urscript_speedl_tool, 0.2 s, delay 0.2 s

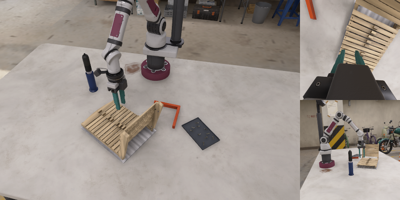R -134 671 653, 4 100 -6, -42 -4 -91, 32. Camera 765, 0 70 71, 100 1 0

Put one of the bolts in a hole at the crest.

speedl(in_tool([0.227, -0.042, 0.003, -0.02, -0.10, -0.52]), a=5)
rq_move(153)
